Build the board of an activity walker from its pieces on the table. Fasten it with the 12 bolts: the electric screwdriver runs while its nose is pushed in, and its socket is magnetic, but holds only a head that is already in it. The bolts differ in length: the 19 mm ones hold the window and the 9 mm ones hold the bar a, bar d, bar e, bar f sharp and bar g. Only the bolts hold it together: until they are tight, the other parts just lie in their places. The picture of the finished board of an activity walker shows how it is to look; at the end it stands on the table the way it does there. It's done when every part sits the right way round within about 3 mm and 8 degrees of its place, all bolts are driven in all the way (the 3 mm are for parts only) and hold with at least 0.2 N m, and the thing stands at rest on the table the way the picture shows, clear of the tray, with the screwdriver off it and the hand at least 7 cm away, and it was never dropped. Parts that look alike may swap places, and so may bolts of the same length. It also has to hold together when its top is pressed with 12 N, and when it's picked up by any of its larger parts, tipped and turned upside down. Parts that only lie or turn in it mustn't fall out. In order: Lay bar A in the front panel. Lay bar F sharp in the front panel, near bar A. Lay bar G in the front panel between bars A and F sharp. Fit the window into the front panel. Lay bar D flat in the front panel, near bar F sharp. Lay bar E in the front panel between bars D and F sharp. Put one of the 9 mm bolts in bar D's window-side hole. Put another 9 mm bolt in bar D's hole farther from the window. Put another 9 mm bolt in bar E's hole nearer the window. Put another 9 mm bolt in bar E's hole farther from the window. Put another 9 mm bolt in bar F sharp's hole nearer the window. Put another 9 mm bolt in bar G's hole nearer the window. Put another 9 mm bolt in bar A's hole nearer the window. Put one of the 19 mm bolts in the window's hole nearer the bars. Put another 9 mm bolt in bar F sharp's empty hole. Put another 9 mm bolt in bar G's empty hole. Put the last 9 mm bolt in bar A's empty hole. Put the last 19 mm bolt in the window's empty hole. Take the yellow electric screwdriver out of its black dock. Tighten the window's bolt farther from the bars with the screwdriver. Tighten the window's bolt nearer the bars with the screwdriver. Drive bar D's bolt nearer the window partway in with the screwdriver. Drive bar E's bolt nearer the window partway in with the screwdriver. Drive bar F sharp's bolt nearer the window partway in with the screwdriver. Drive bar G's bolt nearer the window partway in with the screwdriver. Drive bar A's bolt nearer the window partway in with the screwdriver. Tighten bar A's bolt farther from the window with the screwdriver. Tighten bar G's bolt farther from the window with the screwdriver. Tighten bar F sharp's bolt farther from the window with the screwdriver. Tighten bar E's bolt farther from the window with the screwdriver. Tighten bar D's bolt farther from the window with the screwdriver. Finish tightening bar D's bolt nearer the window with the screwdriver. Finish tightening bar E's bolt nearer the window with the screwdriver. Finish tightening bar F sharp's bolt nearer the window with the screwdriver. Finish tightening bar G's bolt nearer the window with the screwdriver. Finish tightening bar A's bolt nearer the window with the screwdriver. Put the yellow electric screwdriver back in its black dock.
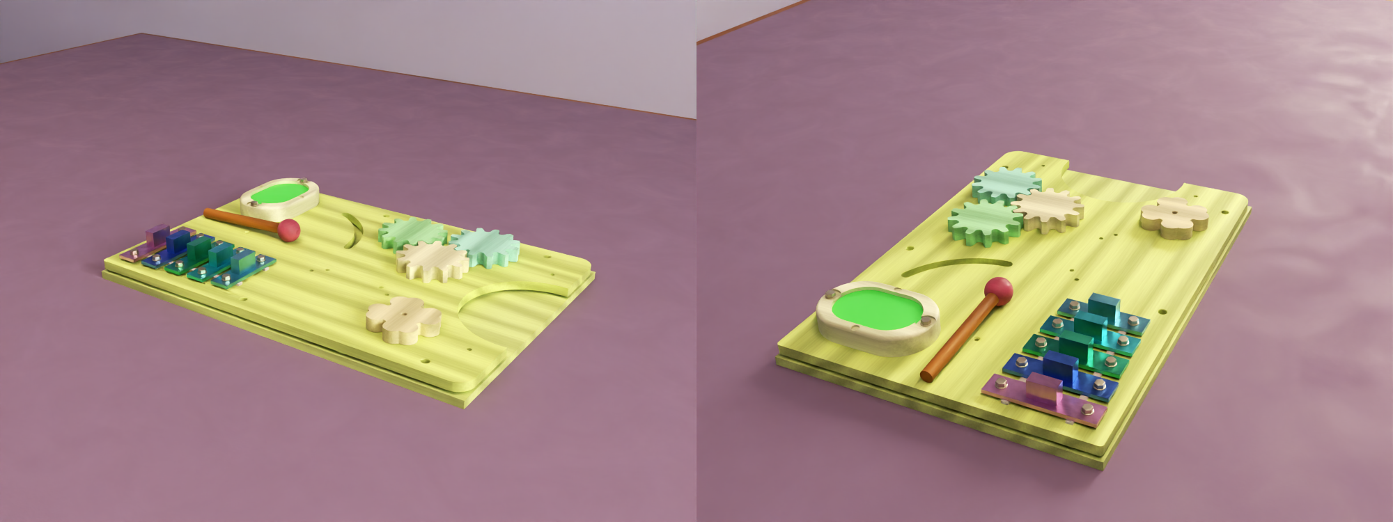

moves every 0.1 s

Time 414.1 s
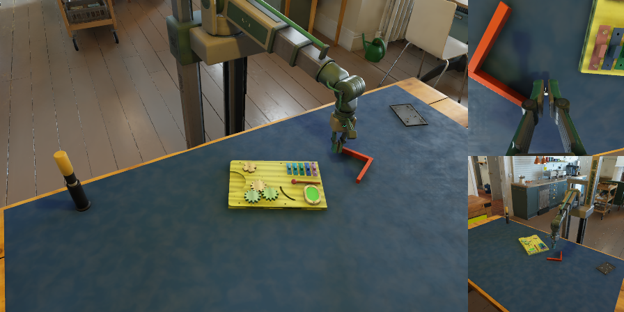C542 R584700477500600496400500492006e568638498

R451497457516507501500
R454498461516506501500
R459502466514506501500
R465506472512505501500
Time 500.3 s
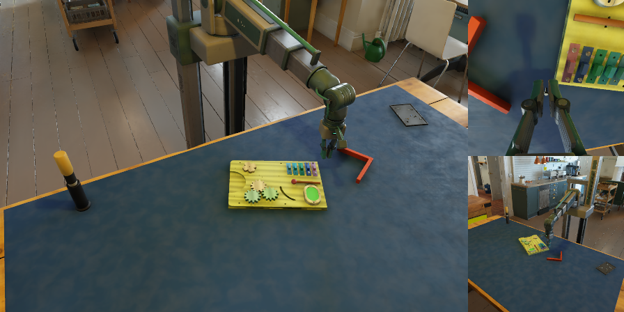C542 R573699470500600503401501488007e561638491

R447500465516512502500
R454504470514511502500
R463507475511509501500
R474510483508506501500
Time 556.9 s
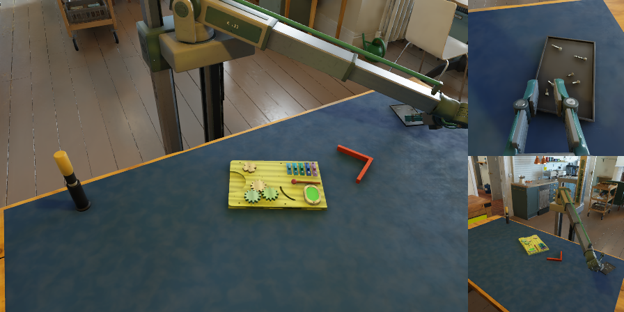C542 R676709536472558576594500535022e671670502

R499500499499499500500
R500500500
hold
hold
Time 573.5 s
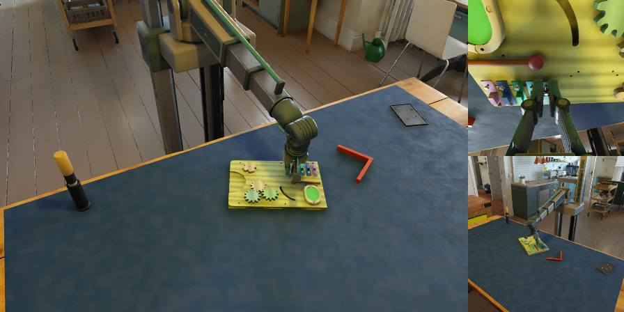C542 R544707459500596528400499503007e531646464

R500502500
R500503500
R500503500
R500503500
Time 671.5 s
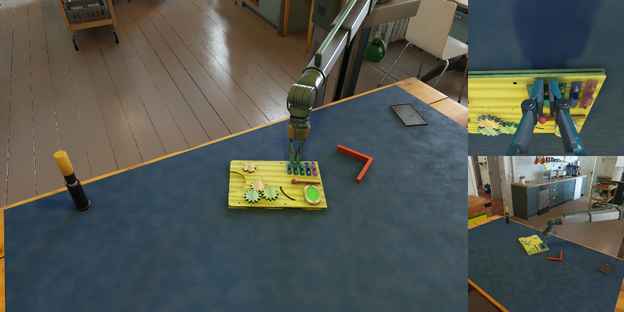C542 R549708475498597475600502497006e563649510

hold
hold
hold
hold
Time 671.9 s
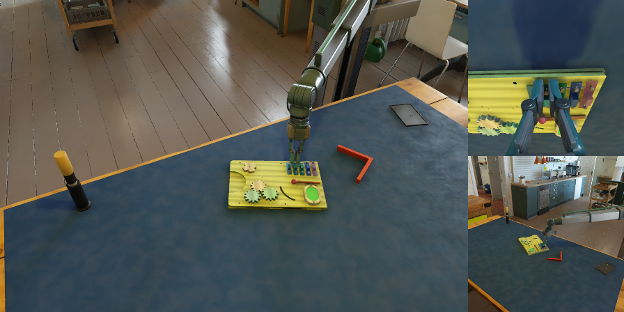C542 R549708475498597475600502497006e563649510

hold
R500501500
R500502500500500500503
hold
hold
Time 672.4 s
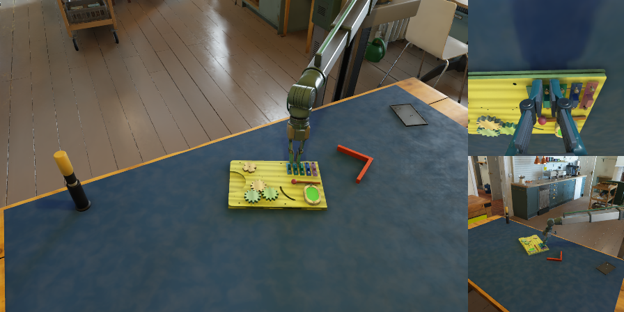C542 R549709475498597475600502497009e563649510

hold
hold
hold
hold
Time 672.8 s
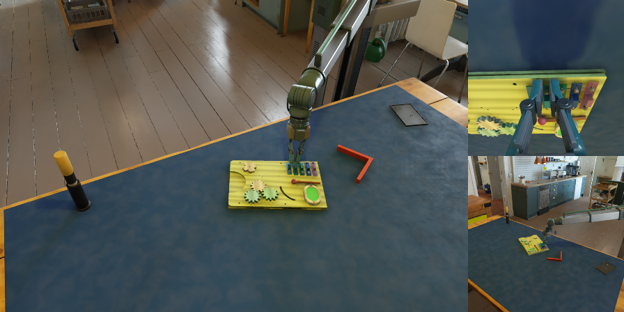C542 R549709475498597475600502497009e563649510

hold
hold
hold
hold
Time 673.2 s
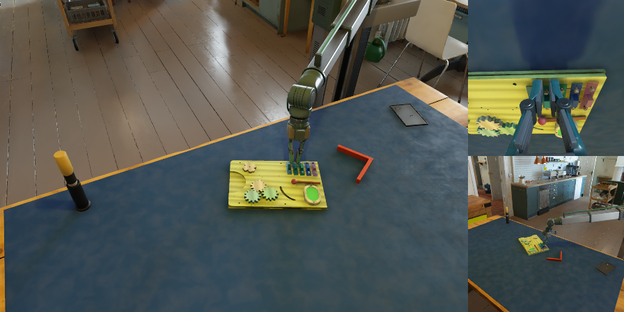C542 R549709475498597475600502497009e563649510

hold
hold
hold
hold
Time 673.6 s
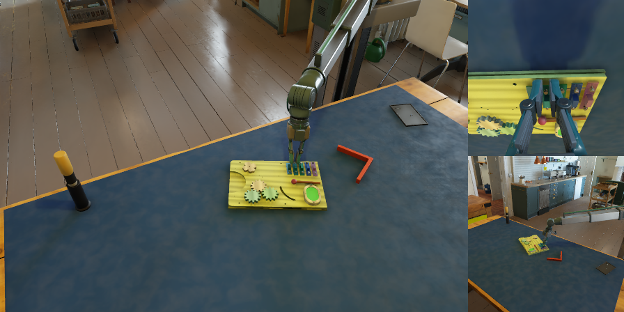C542 R549709475498597475600502497009e563649510

hold
hold
hold
hold
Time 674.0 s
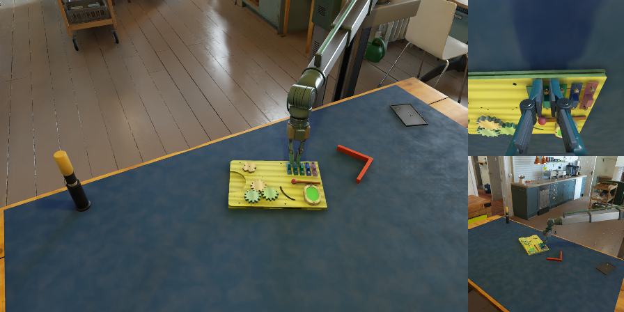C542 R549709475498597475600502497009e563649510

hold
hold
hold
hold
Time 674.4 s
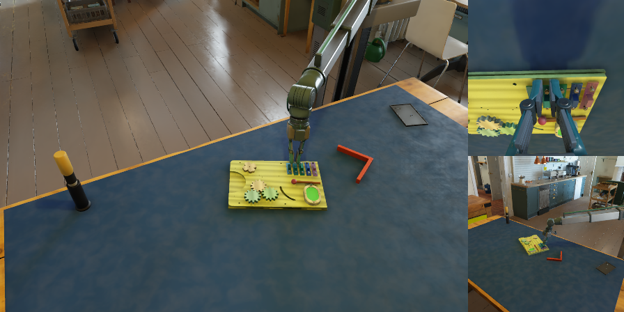C542 R549709475498597475600502497009e563649510

hold
hold
hold
hold
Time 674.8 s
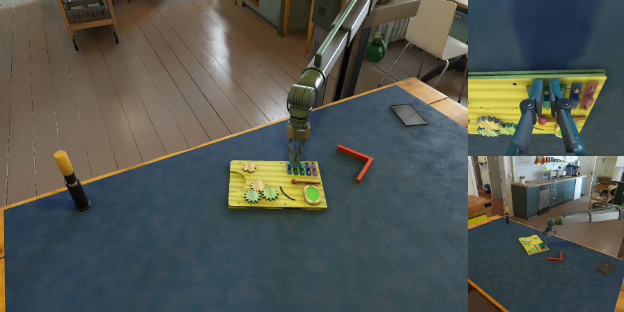C542 R549709475498597475600502497009e563649510

hold
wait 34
R500498500
R500496500
R501491500501499500500
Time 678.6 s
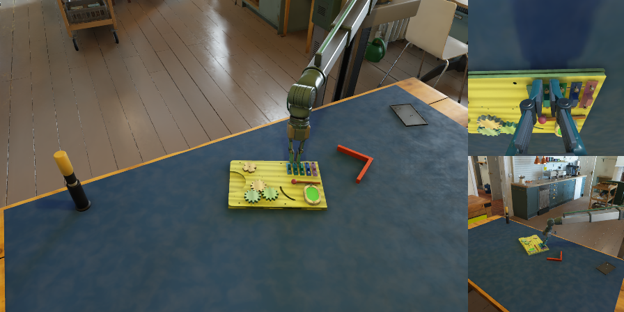C542 R549708475498597475600502497009e563649510

R504487501
R510483505503495500500
R518481511505492500500
R530484517508486500500
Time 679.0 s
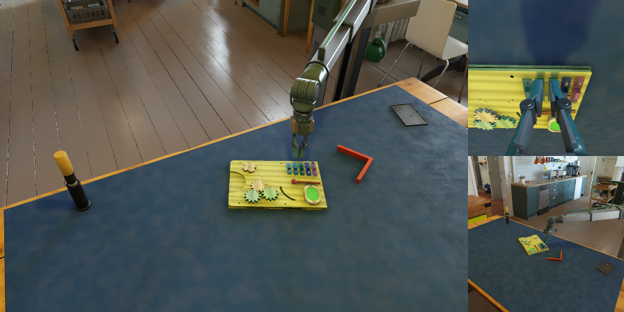C542 R553702477499598479600502503009e565644510

R541488523511481501505
R550495528514477502500
R554499533515475503503
R556502535516474505500
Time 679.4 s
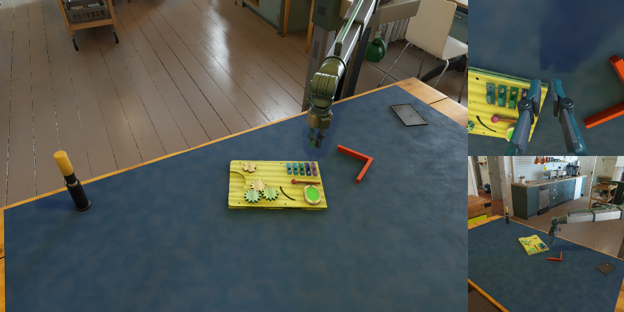C542 R570700486500600494595502530012e578640511

R556503536515473506500
R556502535515473507500
R556502535514473508500
R557502534514473509500
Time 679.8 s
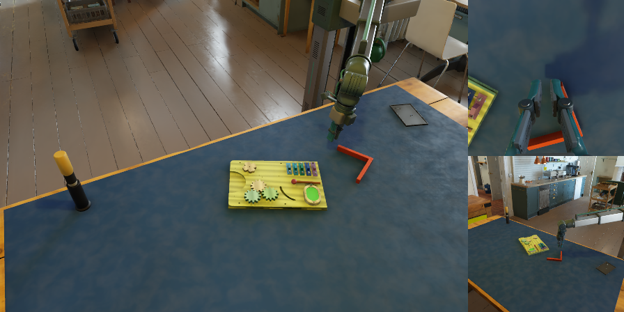C542 R589701498491599510581502559012e600641515

R558502534513473510503
R558501534512473511500
R558500534511473512500
R557500533510473513500
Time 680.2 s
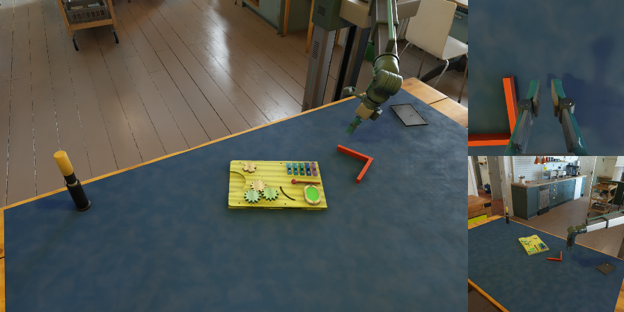C542 R609701509473595518558501582015e626643522

R557501532509473514500
R556502532507473515500
R556503532506473515500
R557503533505473516500
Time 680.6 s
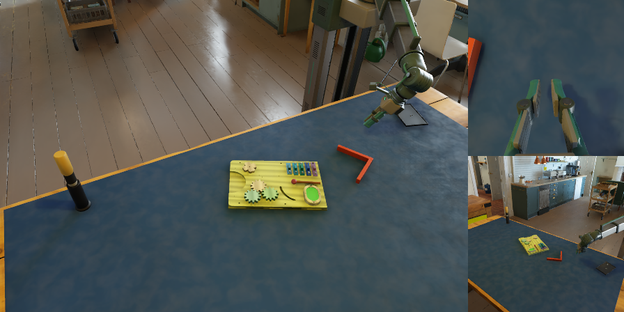C542 R628702520452586514529501596015e654646535

R557503534504473516504
R557501533502473516500
R556500531501473516500
R556499530500473516500
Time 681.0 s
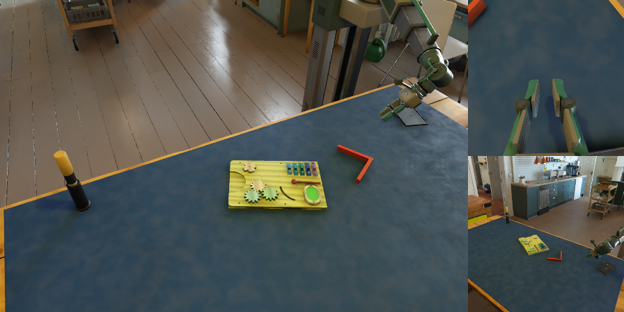C542 R648703531434575497497500600019e680652554

R557500529499472516500
R558500530497472515500
R559500529496473515500
R557501529495474514500
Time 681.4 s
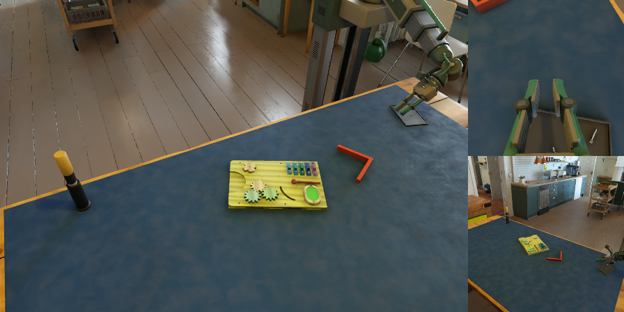C542 R668702541426561472465500594019e700657576

R554503527494475513505
R545506524494479511500
R536510519495483508503
R524513512496489505500
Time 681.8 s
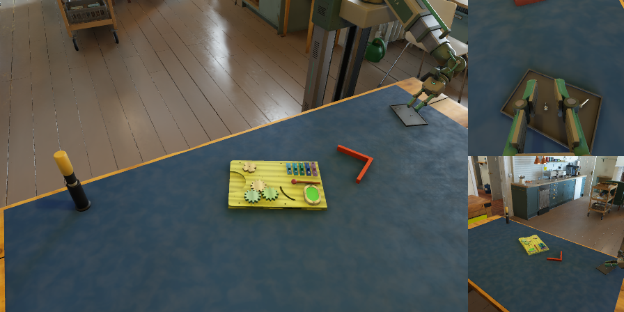C542 R683705549428549451443500582024e713664595

R513515507498493503500
R506513503
R501510501
R500506500
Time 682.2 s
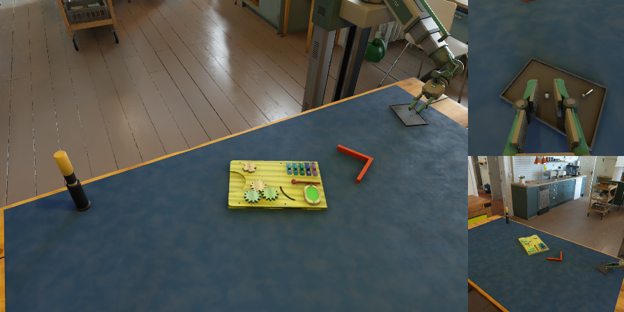C542 R685708550429547447440499580022e715669599

hold
R500501500
hold
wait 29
R500500500500500500490
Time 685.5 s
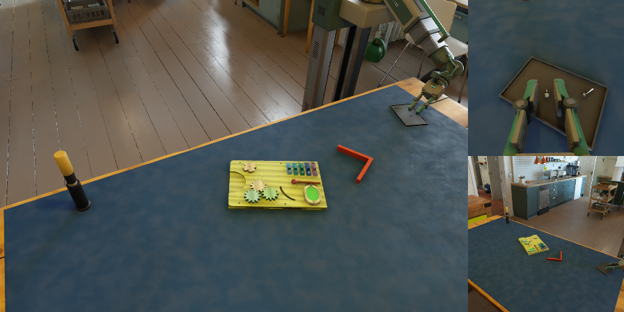C542 R685709550429547447440499580022e715670599

hold
R499501500500501500500
R499502500
hold
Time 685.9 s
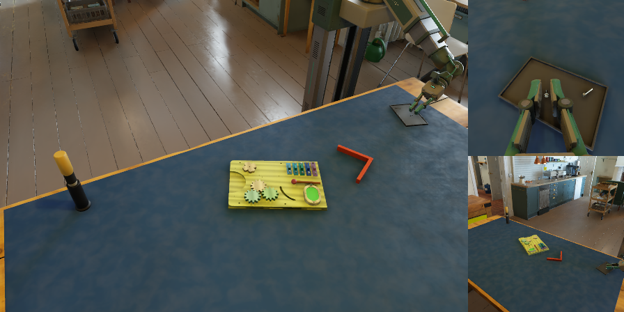C542 R685710550429547448440499580012e715670599

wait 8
R500501500
R500503500500500501500
R499504499
R499505499499500501500
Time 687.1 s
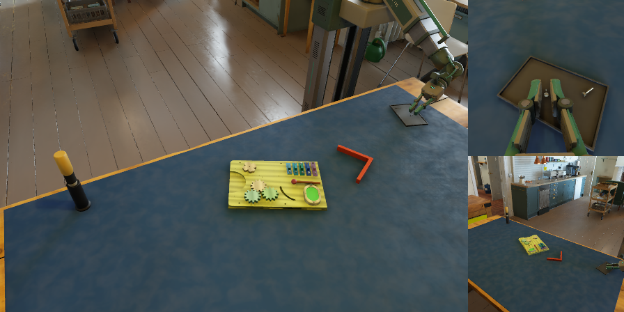C542 R685710550429547448441499580012e715671599

R499505499
R500505500499500501500
R500504500
R500504500500500501495
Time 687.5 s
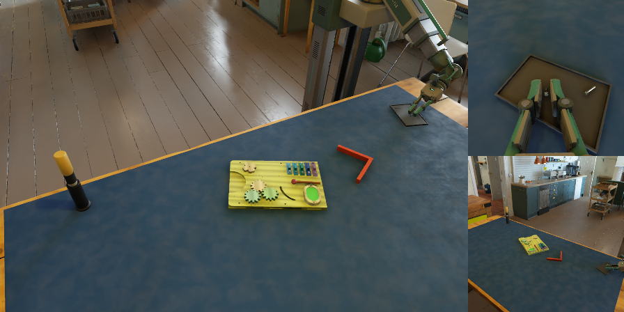C542 R685712550428545447441499580012e715673599

hold
R500502500
hold
hold
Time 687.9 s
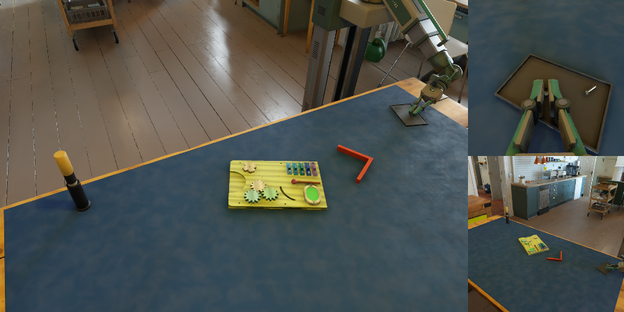C542 R685712550428544447440499580007e716674599

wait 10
R500500500
R500496500
R498490499501501499500
R494483497501503498500
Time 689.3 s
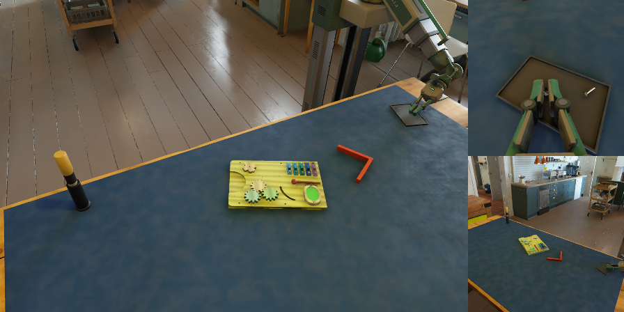C542 R685711549428545448441499581007e716673598

R486479493502506497500
R476479489503510495500
R465482483505515492500
R456488477505520489500
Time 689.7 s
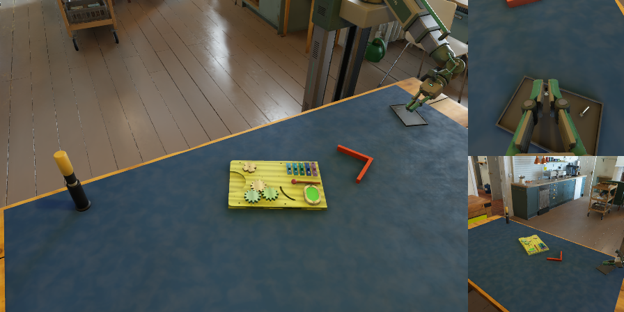C542 R676704545425552459452499588007e711664592

R449493472506524487500
R444497469505526486500
R441498469505527486500
R441498469503527485500
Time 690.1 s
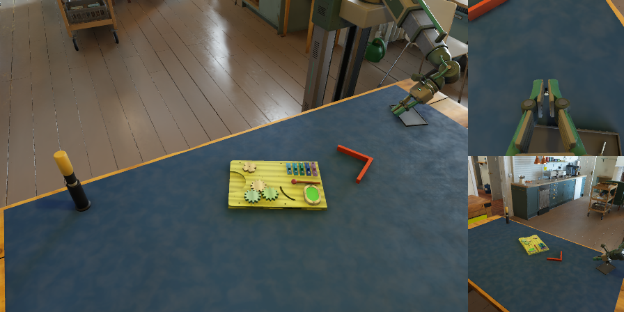C542 R657703535427567486480499598007e696657570

R442498470502527485500
R443498469501526485500
R444498469499526485500
R444498469498526485500
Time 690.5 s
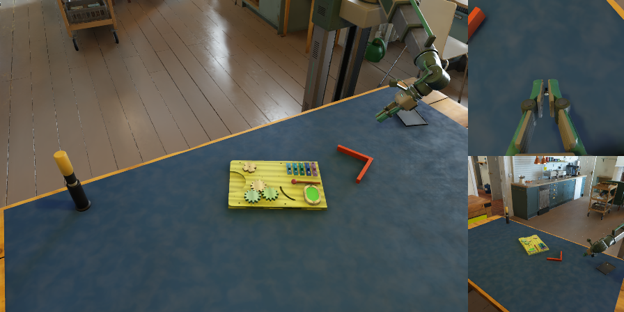C542 R637702525439579507511499599007e674651548

R444499469497527485500
R443500469496527485500
R442501469495527485500
R440500470493526486500
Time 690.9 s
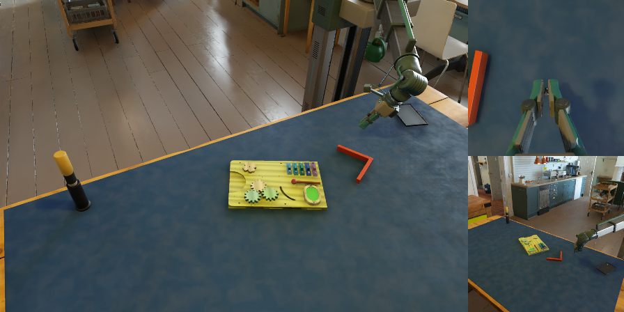C542 R618702515459589520542499591007e648646530

R440498470492526487500
R441497469491526487500
R442496467490527488500
R442496467489527488500
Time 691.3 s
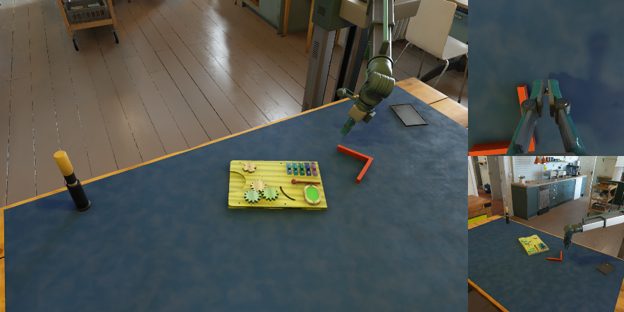C542 R598701504480596519568500573007e620643518

R442495467488527489500
R443496467487526490500
R444498466487526491500
R444499466486526493500
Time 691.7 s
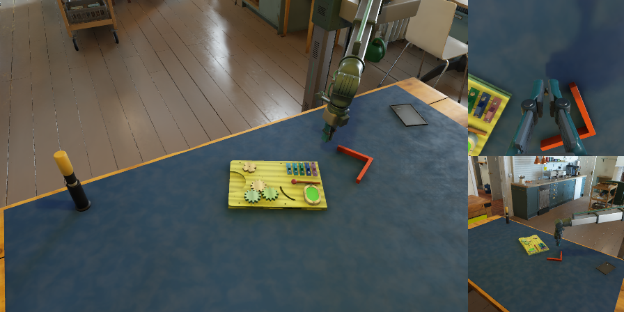C542 R578700493496600509587500549007e594640512

R442498466486527494500
R441498466485527495500
R442498466485526496500
R446499468485524497500
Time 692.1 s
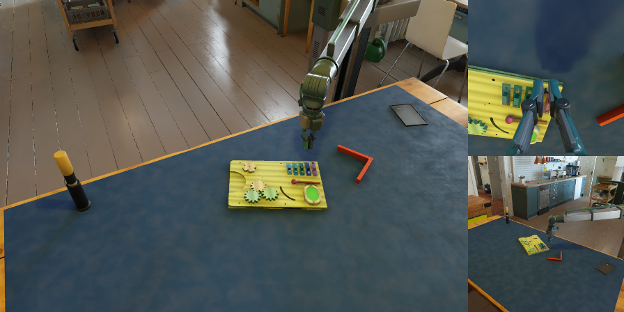C542 R558699481502600492598500519007e572639508

R453501473486521498500
R462505479489518499500
R473509485492513500500
R483512491
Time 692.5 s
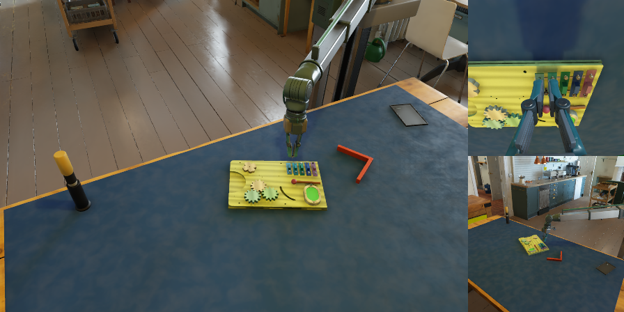C542 R546701474500598479600500499007e559641507

R491512496497503501500
R496509499499501500500
R499506500
hold
